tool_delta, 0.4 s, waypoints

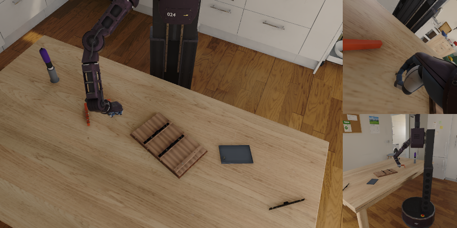R -212 1198 922, 0 100 0, 68 0 73, 0, tips 15 34 90, 16 45 92, 6 38 53, -8 36 47, -19 35 42. Base. Camera 1208, 4 79 62, 100 -6 0

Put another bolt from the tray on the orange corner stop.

R508495455499500514500t500504498i501495497m500500500r500499501l500500500 B500500500
